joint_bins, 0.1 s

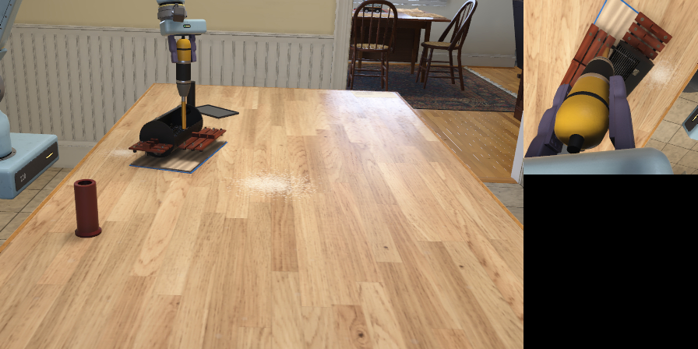R joints 7 21 12 91 -42 75 -130, 578 -28 258, 13 -23 -96, -85 -53 1, 36. Torso joints 404. Base. Camera 832 -1459 488, -3 94 -34, 100 4 3

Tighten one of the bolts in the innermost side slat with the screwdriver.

128 128 128 129 128 127 129 0 128 128 128 128
